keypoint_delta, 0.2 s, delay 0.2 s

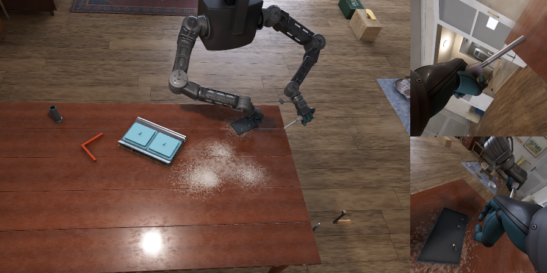R 385 1333 1112, 0 100 1, 95 0 30, 3, tips 17 34 106, 18 60 108, 6 43 74, -10 40 66. L 696 1300 1089, 55 72 -41, -3 51 86, 0, tips 36 -60 104, 19 -34 73, 6 -33 72, -9 -30 66. Base. Camera 1419, 6 80 59, 100 -8 0

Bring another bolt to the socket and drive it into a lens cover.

R506554477487493562498493555t500500500i500500500m500500500r500500500 L500499500500501500500501500t499497499i501490485m500490485r499489487 B500500500
